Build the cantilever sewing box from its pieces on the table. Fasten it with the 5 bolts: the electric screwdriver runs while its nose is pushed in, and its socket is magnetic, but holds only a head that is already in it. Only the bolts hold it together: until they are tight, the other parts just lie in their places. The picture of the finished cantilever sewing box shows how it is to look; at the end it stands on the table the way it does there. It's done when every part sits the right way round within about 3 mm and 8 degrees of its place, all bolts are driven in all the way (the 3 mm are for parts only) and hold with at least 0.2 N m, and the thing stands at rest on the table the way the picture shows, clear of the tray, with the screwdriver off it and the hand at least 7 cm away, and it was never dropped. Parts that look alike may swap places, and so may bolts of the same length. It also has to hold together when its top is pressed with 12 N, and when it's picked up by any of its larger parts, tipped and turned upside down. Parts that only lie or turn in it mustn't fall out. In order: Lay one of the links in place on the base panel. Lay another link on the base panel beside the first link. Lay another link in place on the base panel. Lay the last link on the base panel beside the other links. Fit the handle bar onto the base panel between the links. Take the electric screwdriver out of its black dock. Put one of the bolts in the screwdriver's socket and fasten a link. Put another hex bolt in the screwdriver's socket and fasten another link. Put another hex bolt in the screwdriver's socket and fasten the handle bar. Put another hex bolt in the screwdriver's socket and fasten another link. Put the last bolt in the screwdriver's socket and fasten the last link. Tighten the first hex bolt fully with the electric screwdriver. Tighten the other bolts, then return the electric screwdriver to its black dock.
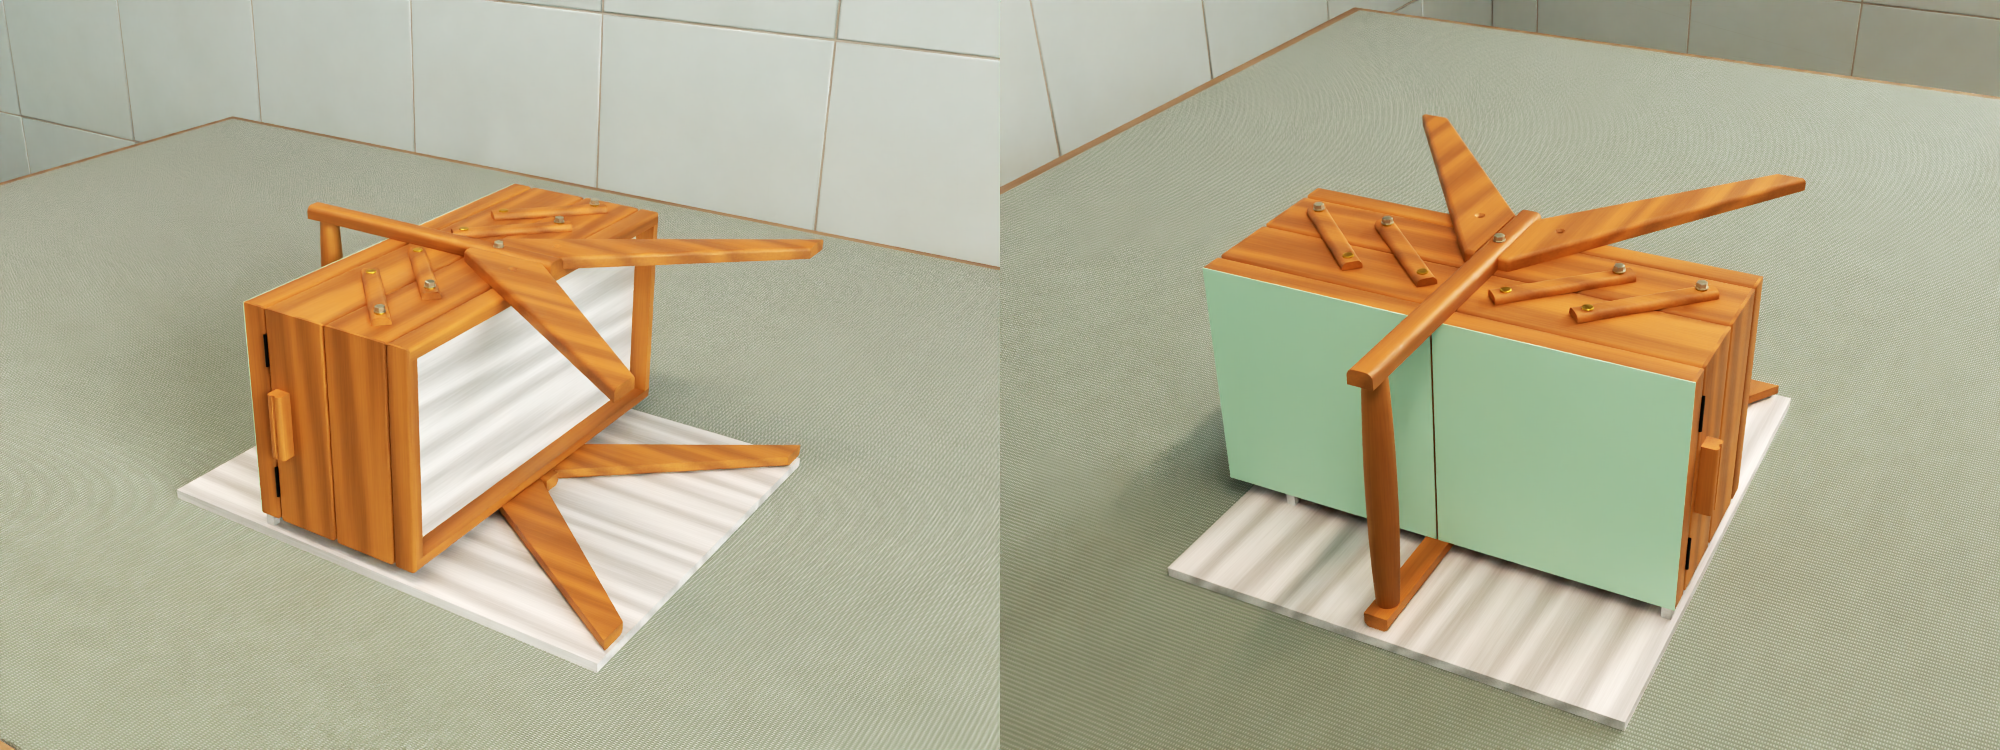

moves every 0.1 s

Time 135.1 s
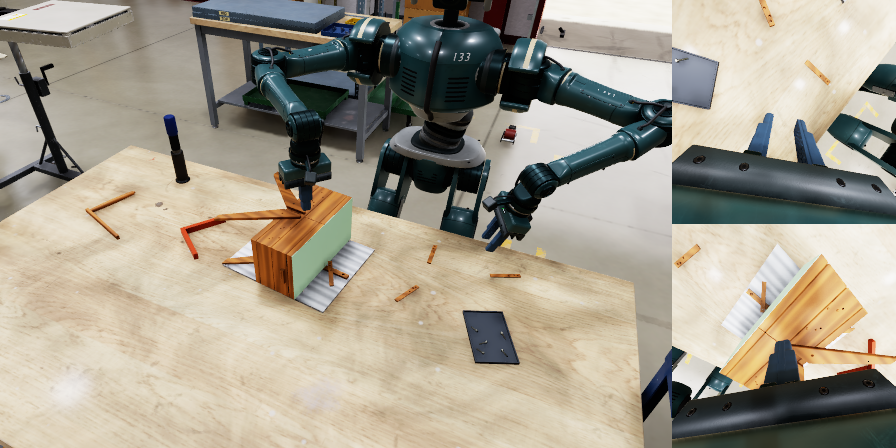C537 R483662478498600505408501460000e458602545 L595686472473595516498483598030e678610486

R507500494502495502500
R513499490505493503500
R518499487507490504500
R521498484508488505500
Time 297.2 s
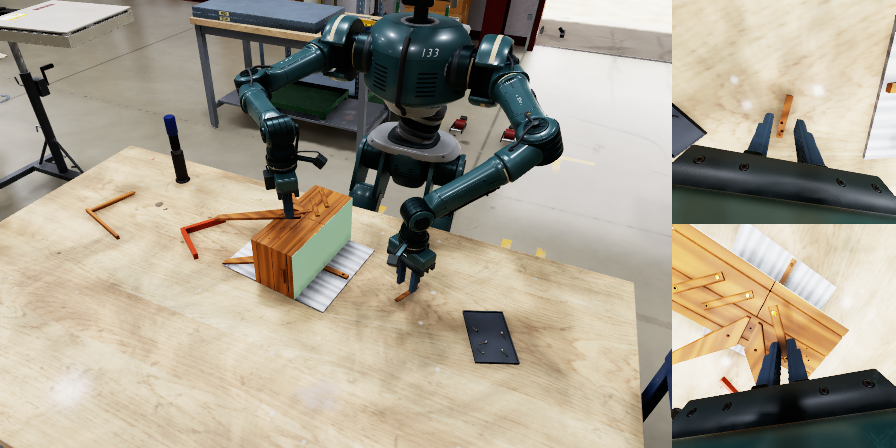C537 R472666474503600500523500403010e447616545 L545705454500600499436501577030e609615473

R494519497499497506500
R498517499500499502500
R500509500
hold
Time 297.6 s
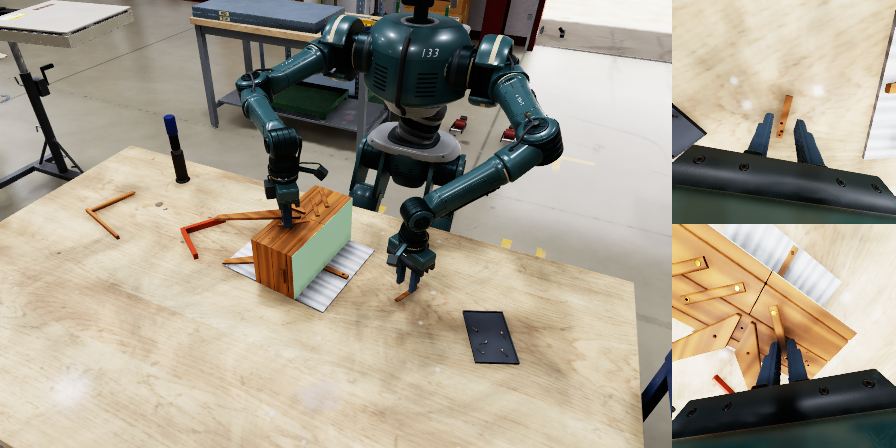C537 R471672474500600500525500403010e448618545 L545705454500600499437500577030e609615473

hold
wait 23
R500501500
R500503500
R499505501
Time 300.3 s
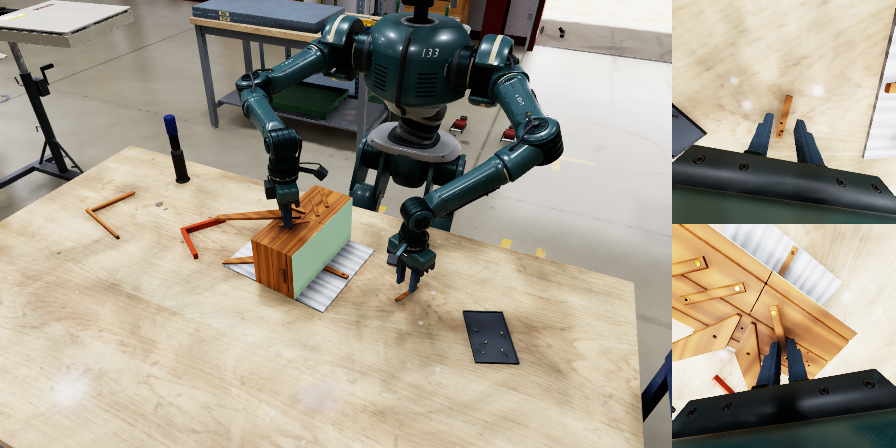C537 R471672474500600500525500403010e448618545 L545705454500600499437500577030e609615473

R499504501499501500500
R499502501
R500502501500500500500
R501502501
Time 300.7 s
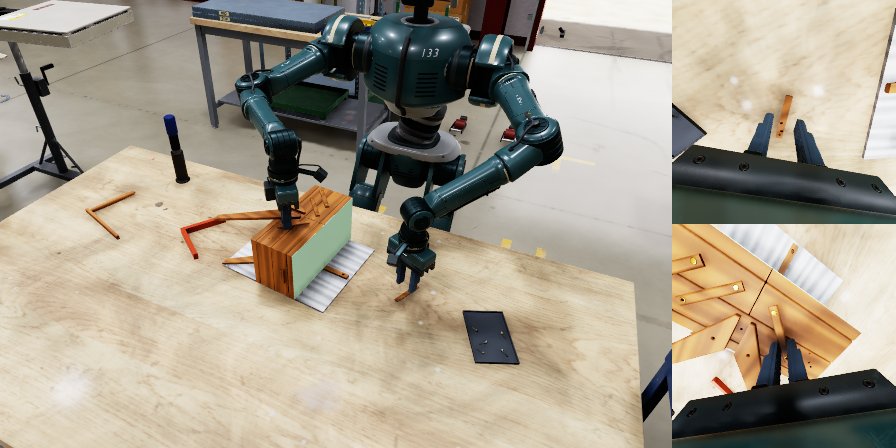C537 R471673475500600499524500403010e447619546 L545705454500600499437500577030e609615473

hold
R500501501
R500502501
hold
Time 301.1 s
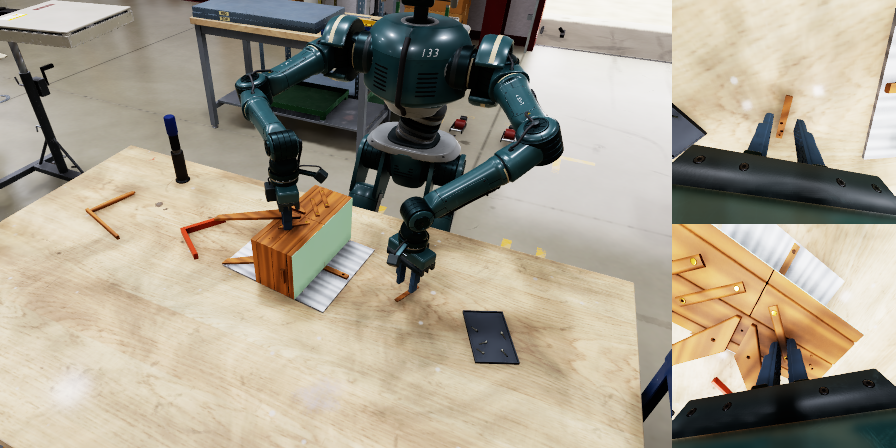C537 R471674475500600500524500403010e447619546 L545705454500600499437500577030e609615473

R500502500
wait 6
R500501500
hold
R499502499501500500500
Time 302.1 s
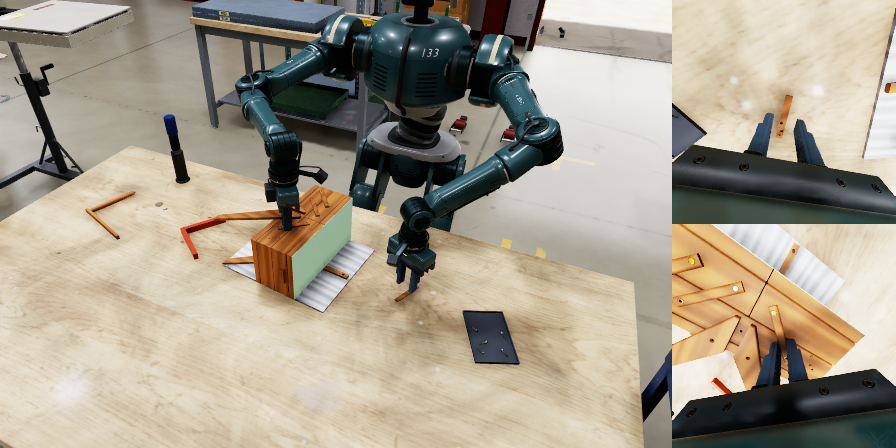C537 R471675475500600500524500403010e447619546 L545705454500600499437500577030e609615473

R499502498
R500501499
R501502499
R501502500
hold
R500502501
hold
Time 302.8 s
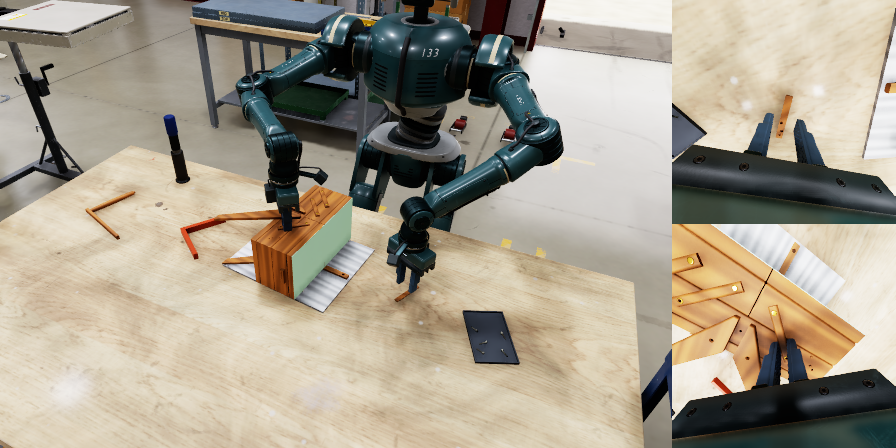C537 R471675475500600500524500403010e448619546 L545705454500600499436500577030e609615473

R499502501
R499502500
hold
R499502499
hold
hold
hold
R500502500
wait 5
R500502500500500500514
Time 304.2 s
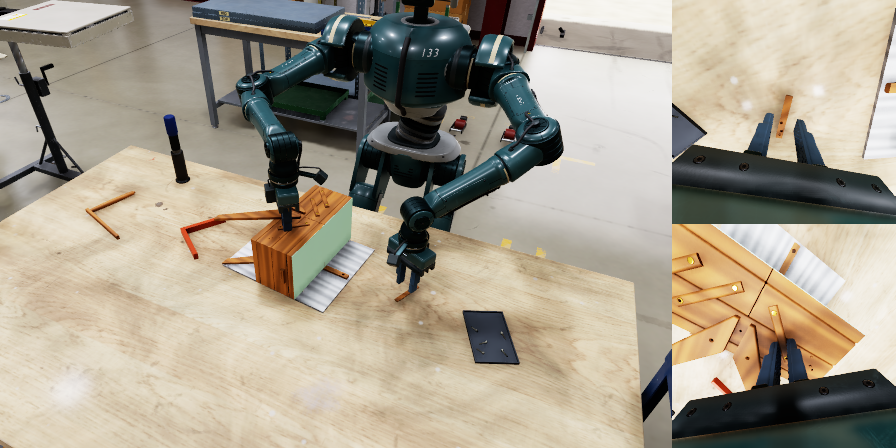C537 R471675475500600500524500403010e448619545 L545705454500600499437500577030e609615473

R500502500500500500508
hold
hold
hold
R500495500
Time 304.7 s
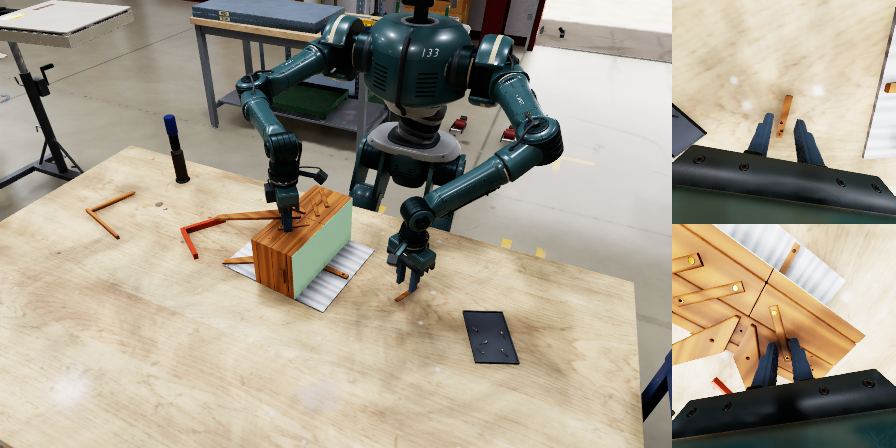C537 R471675475500600500524500403018e448619546 L545705454500600499437500577030e609615473

R501485500
R501480499
R500482499
R499488499
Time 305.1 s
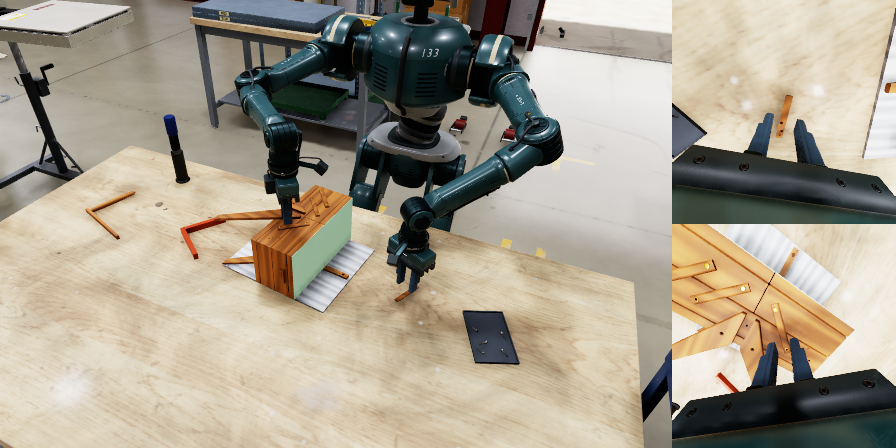C537 R471668475500600500524500403018e447616545 L545705454500600499437500577030e609615473

hold
hold
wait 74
L500502500
L500509500
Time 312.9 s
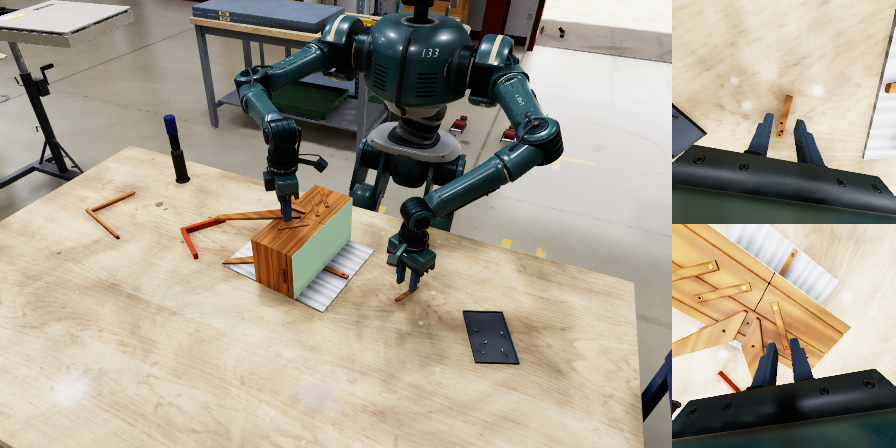C537 R471667475500600500524500403018e447615545 L545705454500600499436500577030e609615473

L499516499
L499518500
L499515501
L500511501
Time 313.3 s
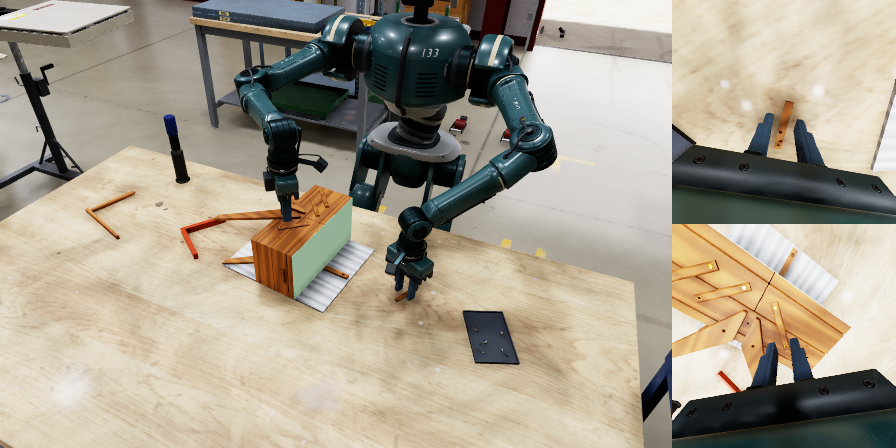C537 R471667475500600500524500403018e447615545 L545712454500600499437500577030e606619474

L501507500
hold
hold
hold
L500500500
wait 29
L500500500500500500470
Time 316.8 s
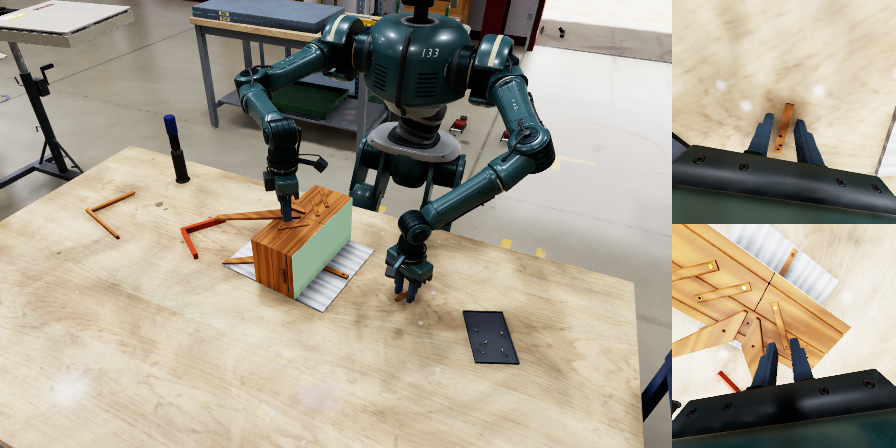C537 R471667475500600500524500403018e447615545 L545714454500600499437500577030e606620474

hold
hold
hold
hold
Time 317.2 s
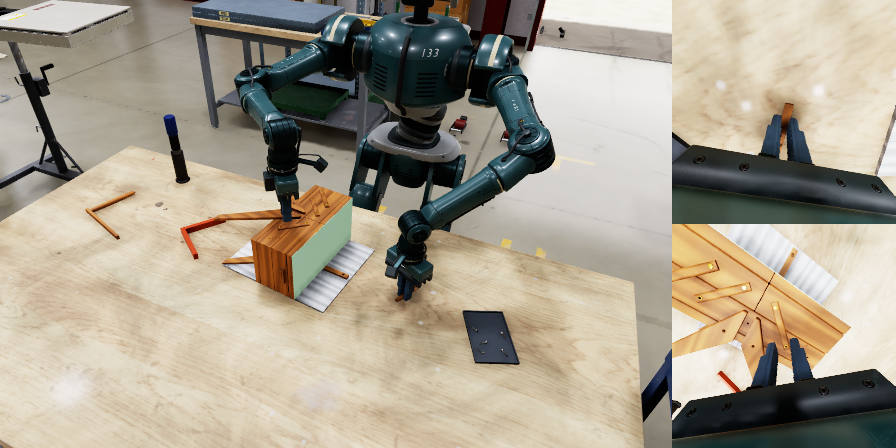C537 R471667475500600500524500403018e447615545 L545714454500600499437500577009e606620474

hold
R500499500 L500499500
R501490500 L499490500
R502480501500501498505 L498479500500501501500
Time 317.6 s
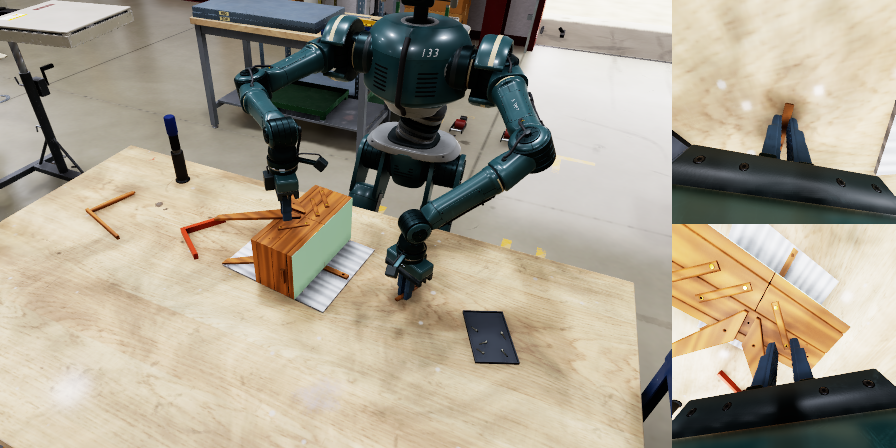C537 R471665475500600500524500403018e447615545 L545712454500600499436500577009e607619474

R505479502499503493500 L495472503500503506500
R508485504499504487500 L490469506499506511500
R511489505499505484500 L487470507498508514500
R513491505499506483500 L487472508498509516500
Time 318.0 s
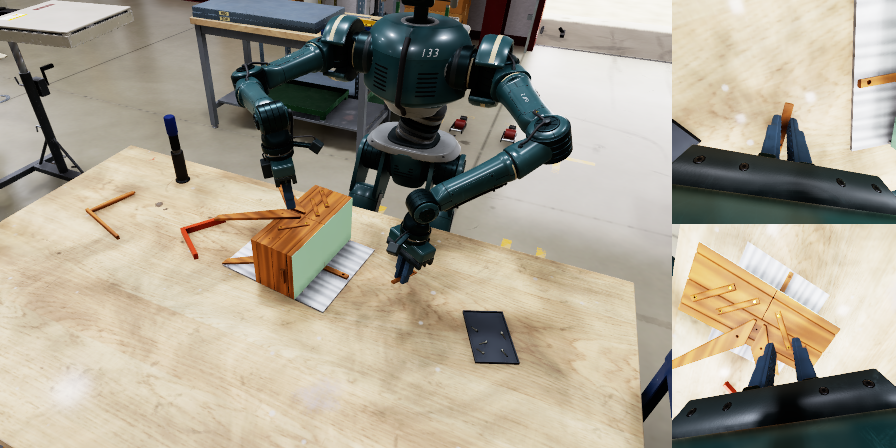C537 R475658476517599498518495402023e445614548 L541699456485599498444493582010e615613474

R513491505498506483500 L488473508499509516500
R512491505498506483500 L488473508499508516500
R512491505499505483500 L487473509498508516500e521494504
R512491504499505483500e492509512 L487473510498509516500
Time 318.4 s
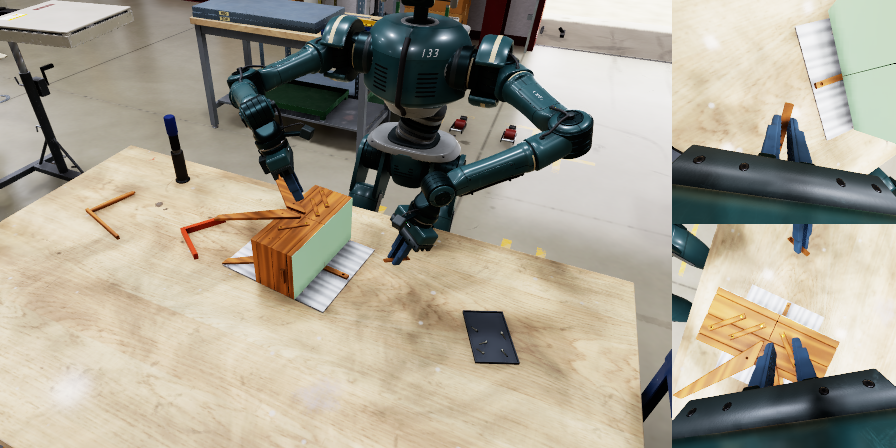C537 R480654479541591494508490401023e441619553 L535687460461592498458484589010e625611475

R512490504498506483500 L488474510498509516500
R512489505498506484500 L487473509498508516500
R511489505499506483500 L487473510499508516500
R511489504499505483500 L487473510499509516500
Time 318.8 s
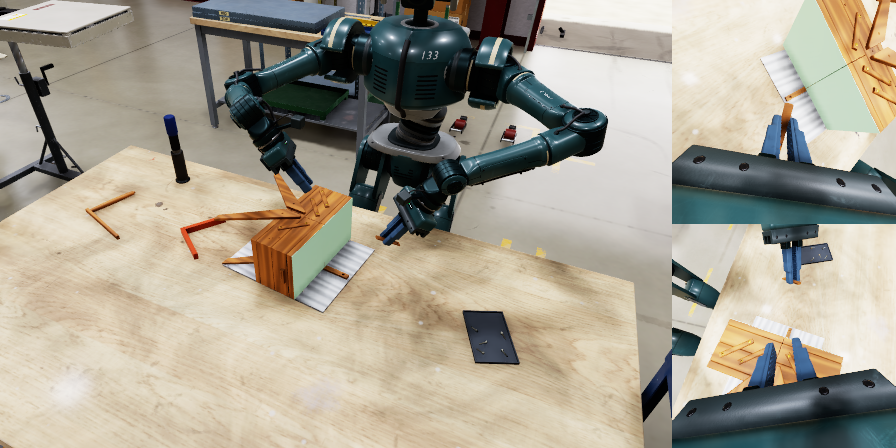C537 R485649481562577487495487401023e438623559 L529675464440580502475478594010e633612478

R511488504498505483500 L487473509498509516500
R511487504498506483500 L488472508498509516500
R510488504498506483500 L489472509498509516500
R511488504498506483500 L490472509498508517500
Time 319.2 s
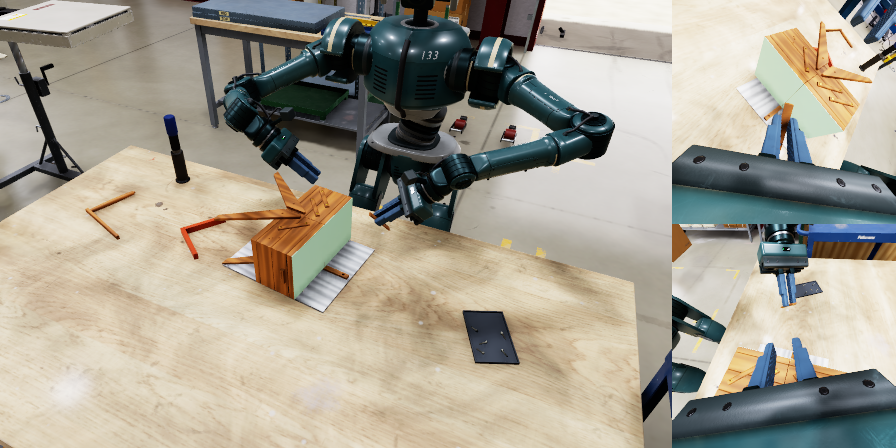C537 R490644482578559479483487402023e436629566 L524663469423564510494477597010e638615480

R511488504499505483500 L490472510498508517500
R509489504499505483500 L489471510498509516500
R509489504498506483500 L488470510498509516500
R510488505498506483500 L488471510498509516500
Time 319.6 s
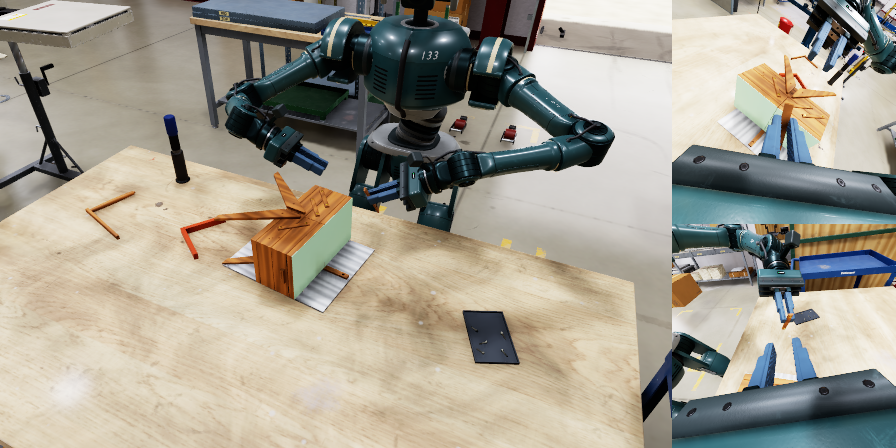C537 R495638484588536470472490405023e435636572 L519650473412543519512481598010e640621482

R509488505498505483500 L490471510498509516500
R509488504498505483500 L491471510498509516500e495516502
R508488504499505484500 L491472510499508516500
R507489504499505485500 L490472510499509516500
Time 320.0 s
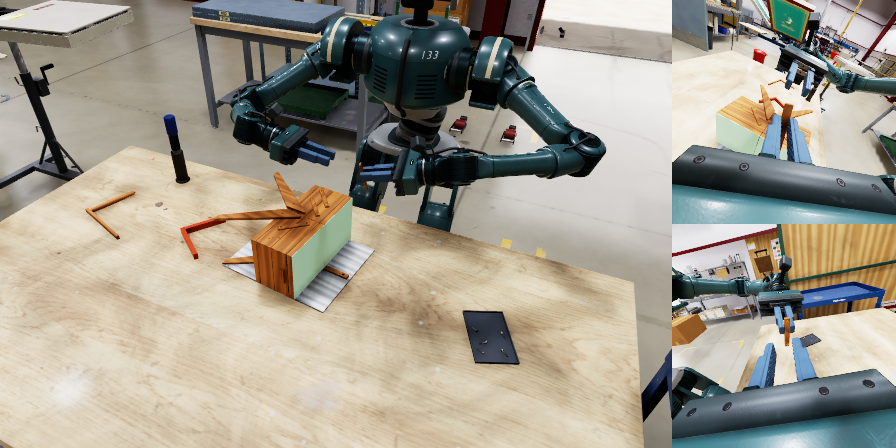C537 R498634486592515463463496407023e436643579 L515638477407525529526488596010e638628483

R505491503499504488500 L491473510498509516500
R504494501499503492500 L491474510498508515500
R502496501 L493479508499505512500
R501499501500500499500 L496485506499504508500
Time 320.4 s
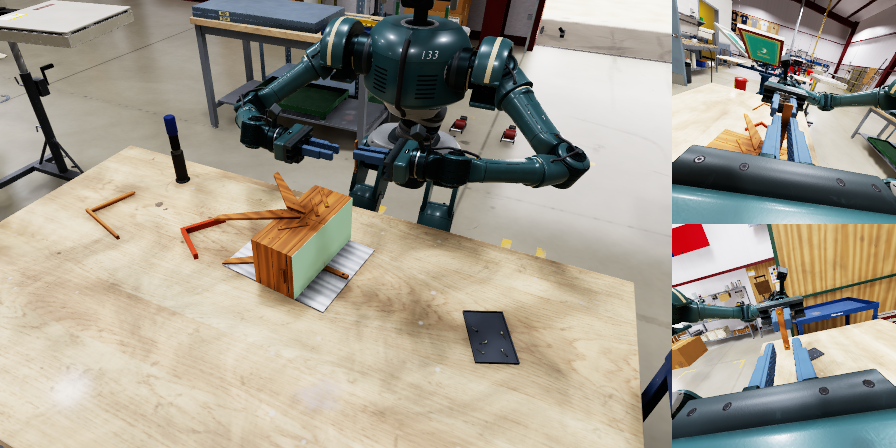C537 R500630487591500458458501409023e438646582 L511626482409503540540499591010e632636483

L499492503
hold
L500500500500500501500
hold
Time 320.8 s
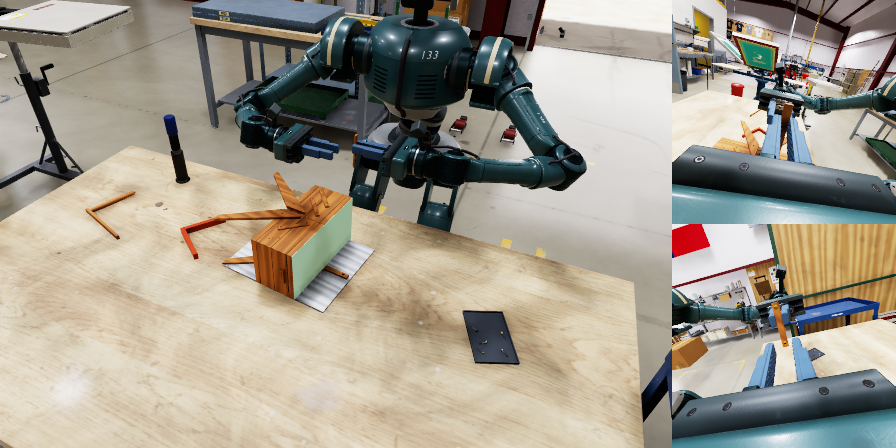C537 R500630487591500458458501409023e438647582 L511624482409500542542501591010e630637483

hold
hold
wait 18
R503500498
R512500496
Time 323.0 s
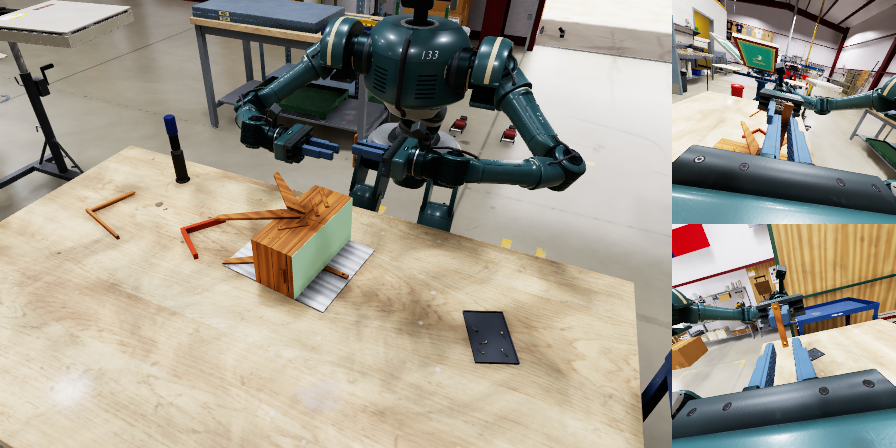C537 R501630487591500458458501409023e438647581 L510624482409499542542501591010e630637483

R520500493500500501500
R523500491
R520500491500500501500
R513500494
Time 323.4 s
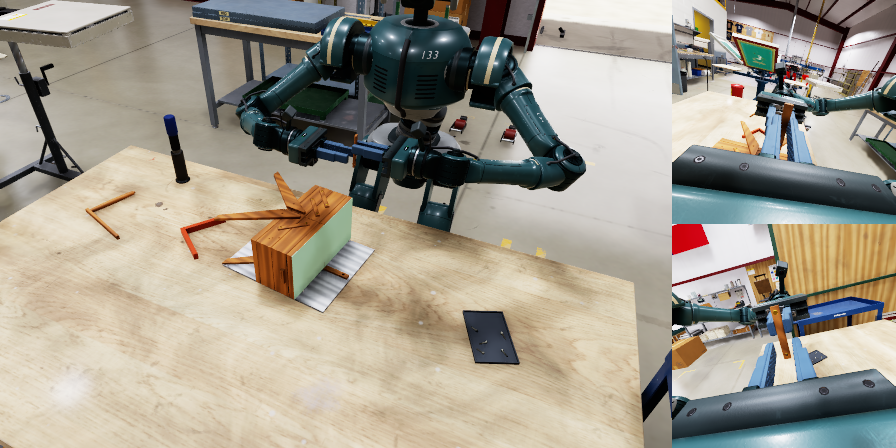C537 R510630483591501458458500409023e440647576 L511624482409499542542501591010e630637483

R506500497
R502501499
hold
R500500500500500500477
